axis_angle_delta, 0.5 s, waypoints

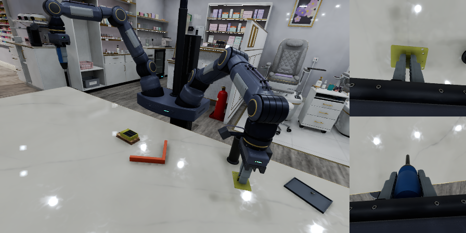R 502 -388 1043, 0 0 -100, -6 -100 0, 37. L 544 574 831, 0 0 -100, -94 -35 0, 7. Base. Camera 979 566 1192, -79 -44 -43, -52 85 8

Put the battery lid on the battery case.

right position: 0.0 -0.1 0.2; rotation: 0.86 -0.46 0.22 0.3; gripper: 0.0
left position: 0.9 -11.1 3.0; rotation: 0.01 0.00 1.00 15.7; gripper: 0.5
base: 0.0 0.0 0.0
